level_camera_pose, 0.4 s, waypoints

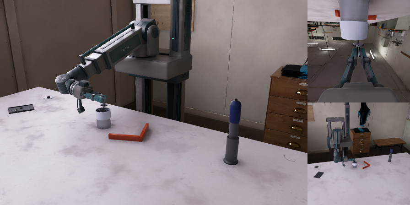R -217 398 1157, 82 12 -56, 55 8 83, 8. Base. Camera 515, 0 34 94, 100 0 0
R446600539582512444555508583008 B500500500

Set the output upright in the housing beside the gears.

R446603539582512444555508583000
